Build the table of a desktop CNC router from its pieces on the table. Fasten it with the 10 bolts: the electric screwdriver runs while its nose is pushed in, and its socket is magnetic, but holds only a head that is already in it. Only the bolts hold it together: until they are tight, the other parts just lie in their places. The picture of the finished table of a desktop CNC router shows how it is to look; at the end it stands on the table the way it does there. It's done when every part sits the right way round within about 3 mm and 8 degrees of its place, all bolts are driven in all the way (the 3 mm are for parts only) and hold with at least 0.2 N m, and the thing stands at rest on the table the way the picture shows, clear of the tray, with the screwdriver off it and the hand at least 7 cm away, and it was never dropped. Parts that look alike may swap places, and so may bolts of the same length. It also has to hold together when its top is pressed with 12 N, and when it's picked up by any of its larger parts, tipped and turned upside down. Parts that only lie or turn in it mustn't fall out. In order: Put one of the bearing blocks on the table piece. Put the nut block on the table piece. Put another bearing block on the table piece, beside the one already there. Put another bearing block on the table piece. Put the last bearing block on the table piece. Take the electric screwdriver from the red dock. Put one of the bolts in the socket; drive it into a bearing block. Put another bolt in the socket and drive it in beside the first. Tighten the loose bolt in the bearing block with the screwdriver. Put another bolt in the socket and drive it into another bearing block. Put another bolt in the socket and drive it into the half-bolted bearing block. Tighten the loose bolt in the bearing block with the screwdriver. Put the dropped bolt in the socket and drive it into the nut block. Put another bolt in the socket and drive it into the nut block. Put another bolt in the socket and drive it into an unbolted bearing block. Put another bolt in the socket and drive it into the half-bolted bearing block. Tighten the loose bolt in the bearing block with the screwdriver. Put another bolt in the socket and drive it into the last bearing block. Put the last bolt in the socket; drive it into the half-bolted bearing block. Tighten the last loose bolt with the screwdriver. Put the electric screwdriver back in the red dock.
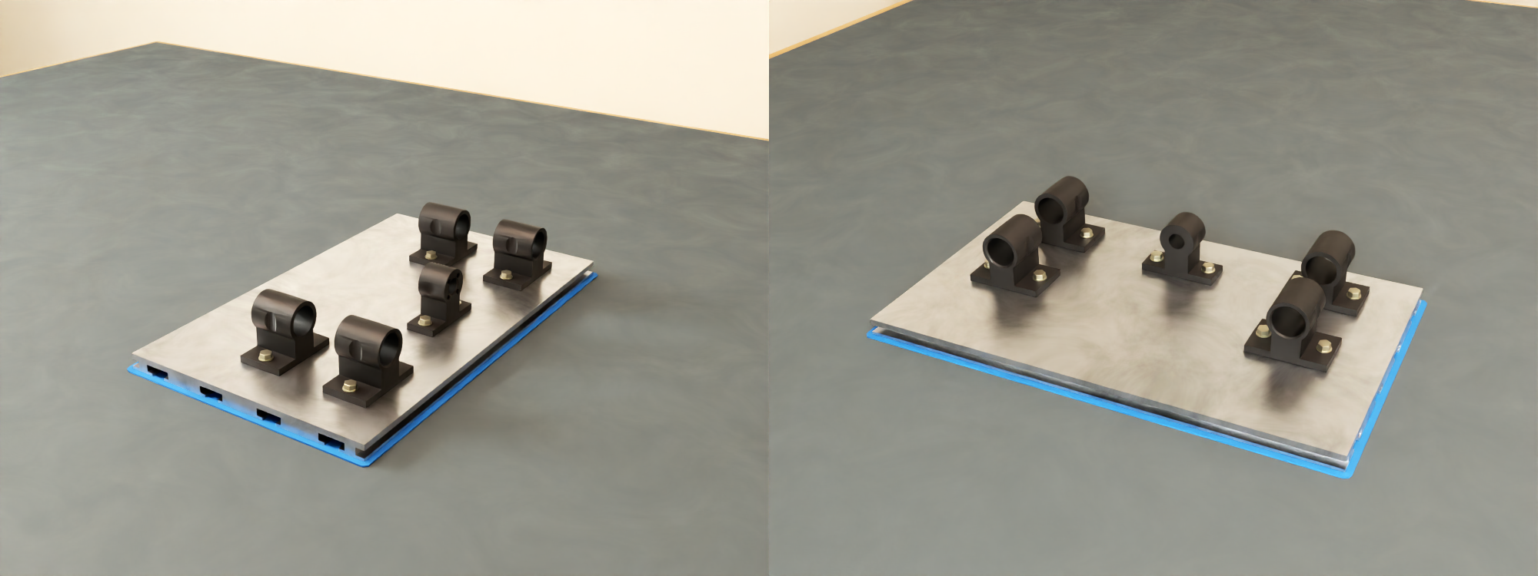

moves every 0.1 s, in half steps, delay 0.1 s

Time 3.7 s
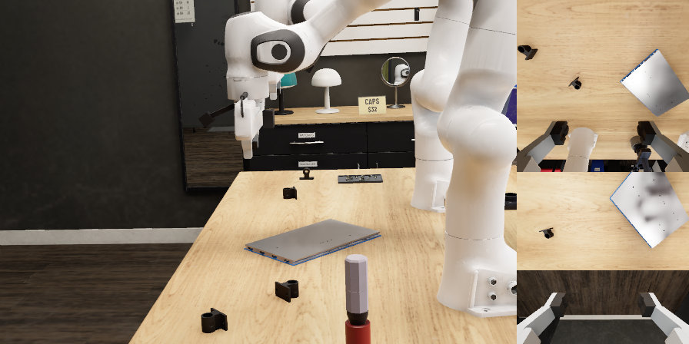C513 R510566764501600500489500401080e626488784 L495582652500600500511500599080e601489616

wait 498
R500500502500500500462 L500500498500500500464
R502506514 L496508488
R505516532 L490518475
R511528555500496500500 L482534454500510502500
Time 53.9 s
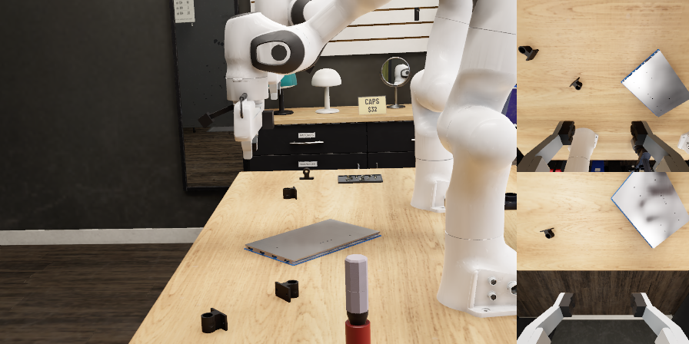C513 R511568767501600500489500401049e627488784 L494584650500600500511500599050e600489616

R515538575500492500500 L477544437501524506500
R517544588500482500500 L477546433504540510500
R518546592500474500500 L476542439504550513500
R518546594500468500500 L477538445505556515500
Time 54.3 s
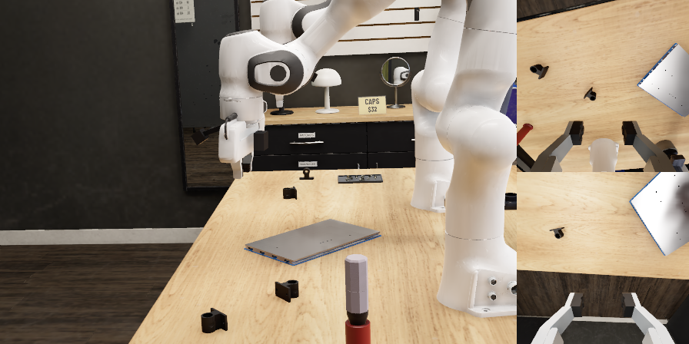C513 R514575782501600500499500400042e628488785 L489592638495600502533499595044e596489614

R518546592500464500500 L477538447507558515500
R518546592500464500500 L479536447509558515500
R519546592502464502500 L479538447510556512500
R519546592502464502500 L479536447510556511500
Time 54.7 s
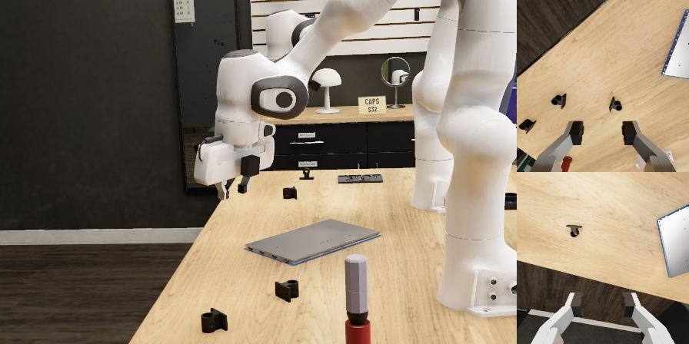C513 R518585802501600499525499403042e628488788 L484600627488599512569500572044e591489612

R517546590500464500500 L479538445512556510500
R517548590500464500500 L479536447513556508500
R519546592500464500500 L481536446513556506500
R519546592502464500500 L479534449513556506500
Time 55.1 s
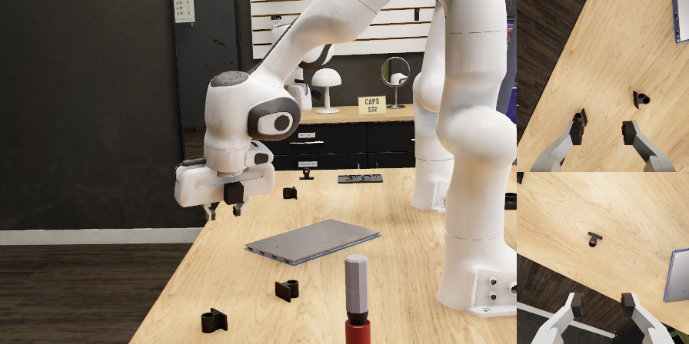C513 R522596823501600499554499416042e622488792 L479609614491596527595500532044e579492608

R518546592502464502500 L481536446515556504500
R518548592500464502500 L481536448514558502500
R518546594500464500500 L483536446516556499500
R518546592502464500500 L483538448516556499500
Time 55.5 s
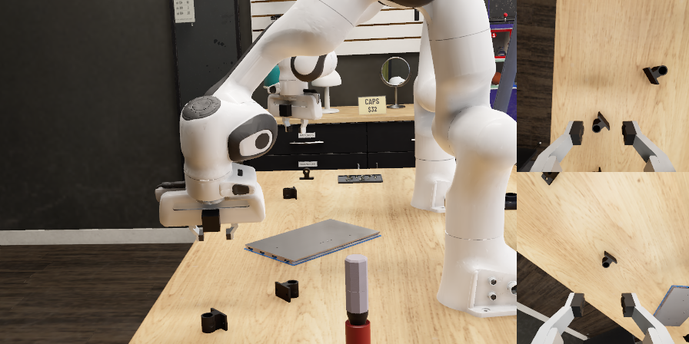C513 R526606843501600499575499434042e612489796 L475617603504592538599500489044e566497602

R517546590502464502500 L483540446516556497500
R517548590500466502500 L483542448515556495500
R515548591500466500500 L485544448513556494500
R515550591502464500500 L487548449513556492500
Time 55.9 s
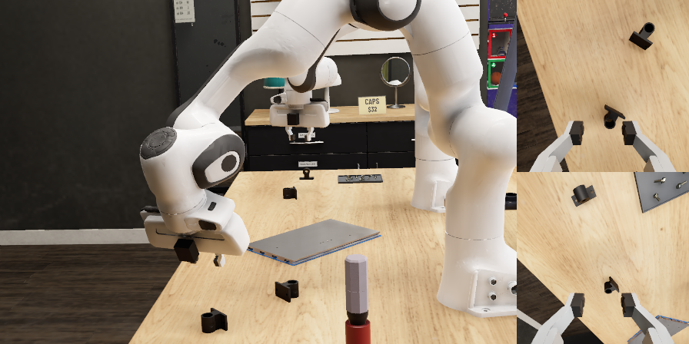C513 R530615860500600499589499454042e603492800 L472624593522588542588500453044e555505596

R515552591502464502500 L490552453512556490500
R517558586500466502500 L496562462509546490500
R515562579500468500500 L499570472507534493500
R511570563502476500500 L504562487503520495500
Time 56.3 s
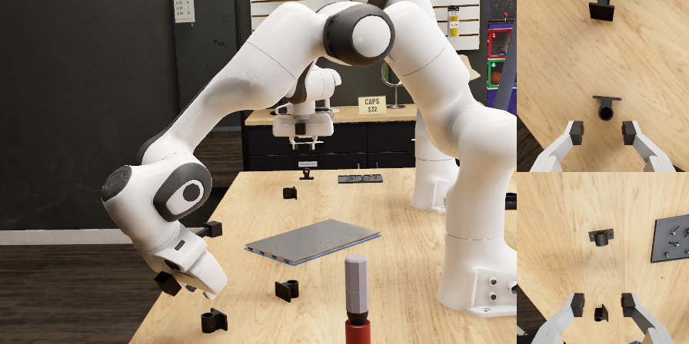C513 R534628880501600499598499482042e586501810 L471638583544582535563500422044e540522589

R508572547502486502500 L506544499
R504564526500494502500 L503518506
R499544508 L503506504
R496522499
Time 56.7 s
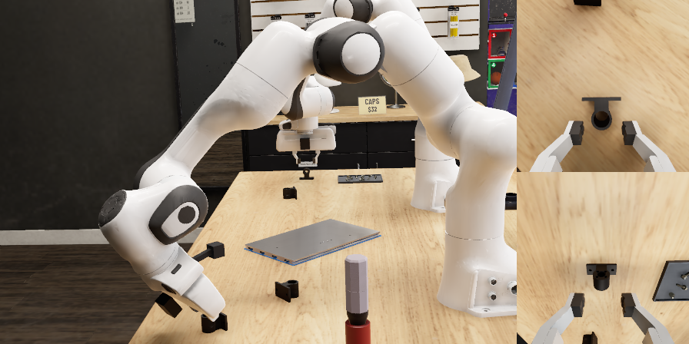C513 R535641887500600499599500489042e579509818 L471644583546582534560499420044e537525589

R498508498
hold
R500500498
hold
hold
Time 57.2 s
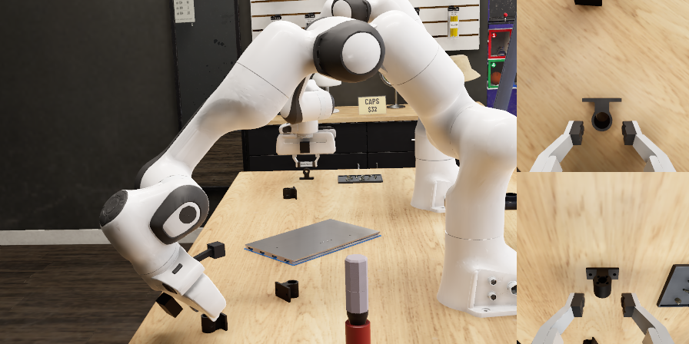C513 R535642887500600499599500489042e578509819 L472644583546582534560500420044e538525589

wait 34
R500502500
R500508500 L500506502
R500516500 L503516504
R500524500 L507524505
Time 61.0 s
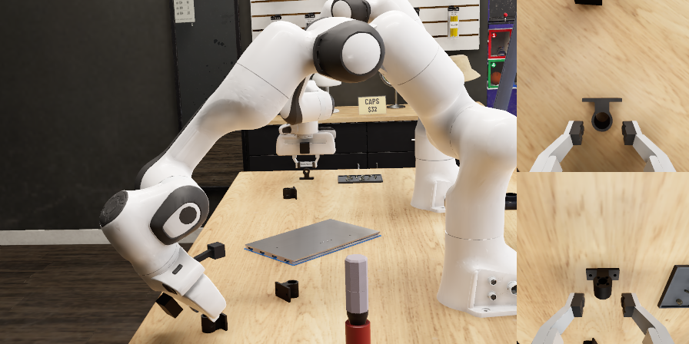C513 R535643887500600499599500488042e578510819 L472645584546582534560500420044e537525589

R500528500 L507526505
R500522500 L505520505
R500514500 L503512504
hold
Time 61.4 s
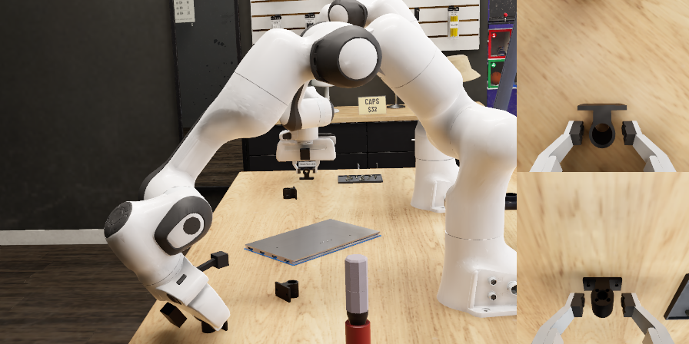C513 R535648887500600499599500489042e576512821 L473650585546582534560499420044e536527588

L500502500
R500500500
R500500500500500500460 L500500500500500500460
R500500500500500500460 L500500500500500500460
R500500500500500500460 L500500500500500500460
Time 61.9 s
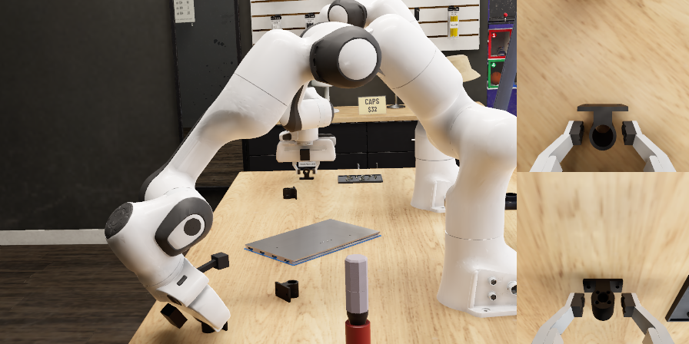C513 R535649887500600499599500489042e576513821 L473650585546582534560500420037e536527588

R500500500500500500460 L500500500500500500470
hold
hold
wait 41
L500494500
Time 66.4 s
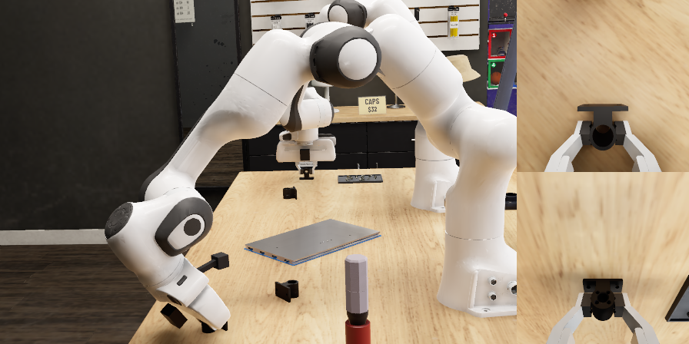C513 R535649887500600499599500489023e576513821 L473650585546582534560499420025e536527588

L500480500
L503458504498498502500
L507436517497494507500
L514426536492486512500
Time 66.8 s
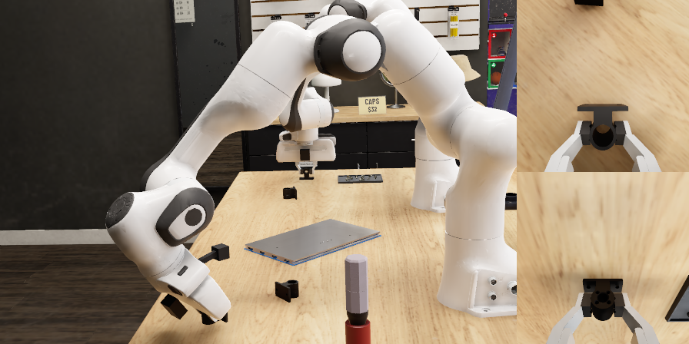C513 R535649887500600499599500489023e576513821 L474642586543583534562500422025e540521590

L522438559481474519500
L532458580474464525500
L539476589468460526500
L540486591466458524500
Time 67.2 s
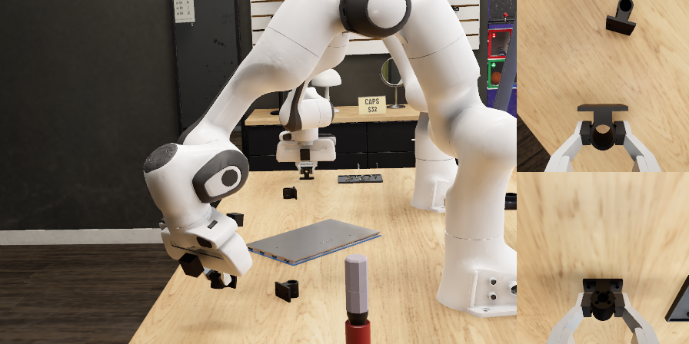C513 R535649887500600499599500489023e576513822 L480632601521594527579500439025e556503600

L540492591463458522500
L539496587461460519500
L536496579464464514500e539480560
L533498574467468512500
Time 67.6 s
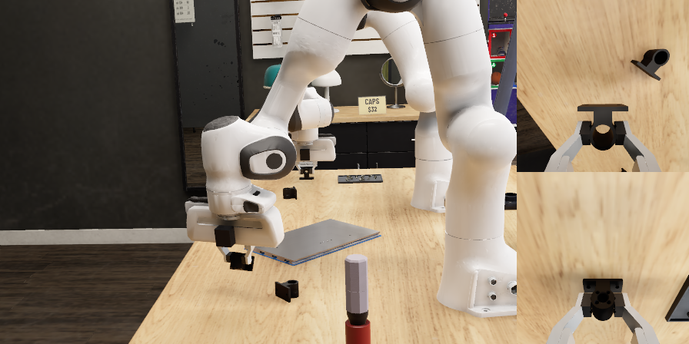C513 R535649887500600499599500489023e576513821 L488631619502600505594499467025e567497612

L530496570467468510500e527492552
L532498570467468508500
L532496572466468504500e521500551
L537496577464464502500
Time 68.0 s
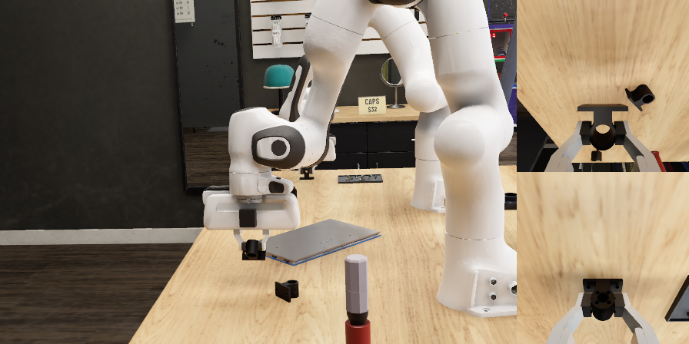C513 R535649887500600499599500489023e576513821 L495630634498598481600500491025e572495622

L543496586459460499500
L543498590457456495500
L544498592456456491500
L544498592457458487500
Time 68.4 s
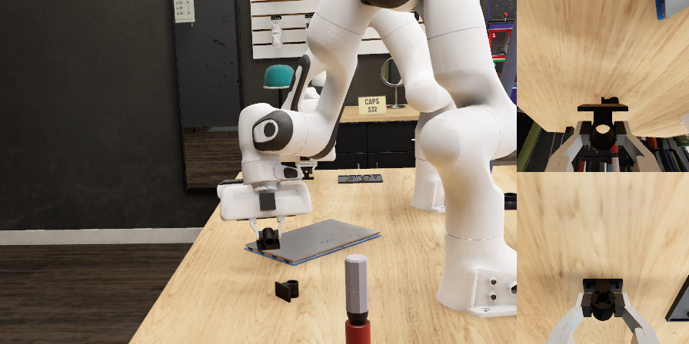C513 R535649887500600499599500489023e576513821 L504629653510588454598500522025e572499636

L546498594459458485500e481554590
L548502593460456480500
L548506595462456478500
L546518592468462477500
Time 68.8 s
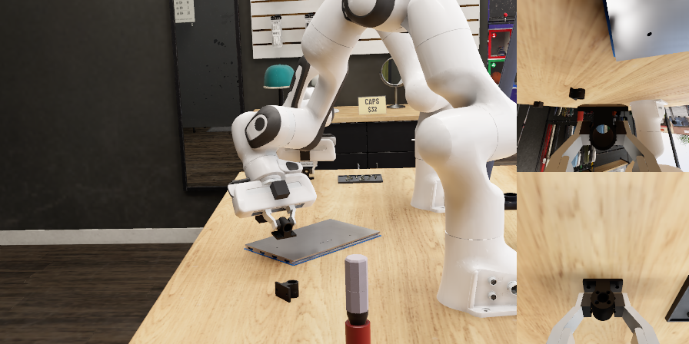C513 R535649887500600499599500489023e576513821 L513629669532573439588501548025e570508649

L543530584474470480500
L530546558485480484500
L517556532494490491500
L506550513
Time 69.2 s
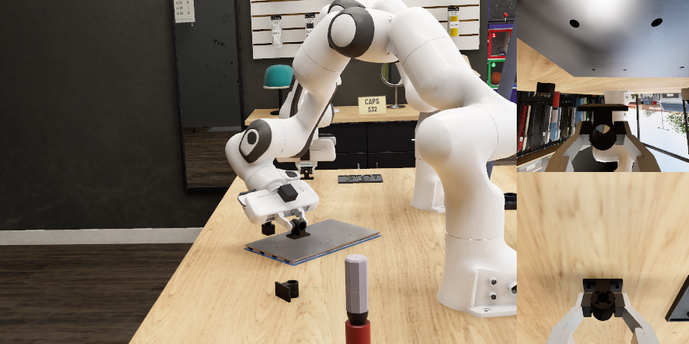C513 R535649887500600499599500489023e576513821 L520638684551558436578501563025e562526664

L503536506
L498518500502498500500
hold
L500502500
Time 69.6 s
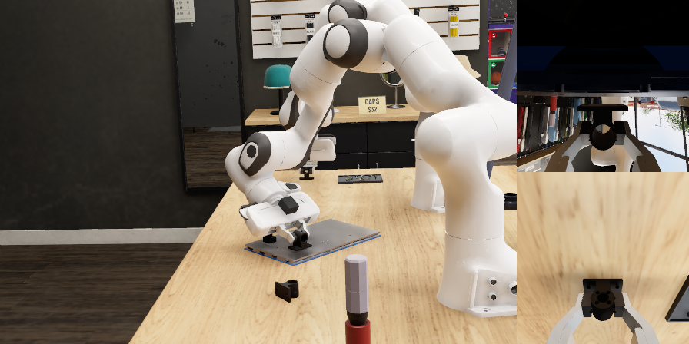C513 R535649887500600499599500489023e576513821 L520642685552557437577500564025e561529665

hold
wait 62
L500504500
L500508500500498500500
L500510500
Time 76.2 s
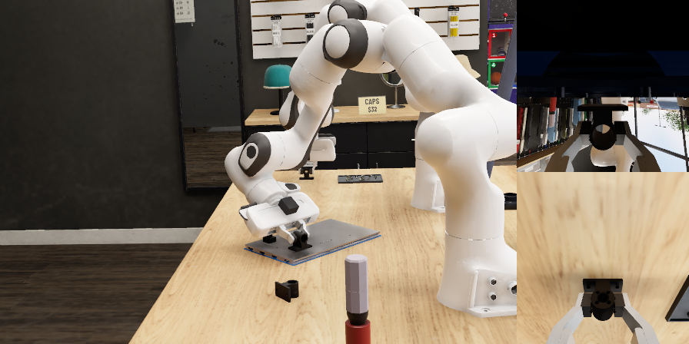C513 R535649887500600499599500489023e576513821 L520643685552558437577500564025e560530665

L500508500
L500506502
L500504500
hold
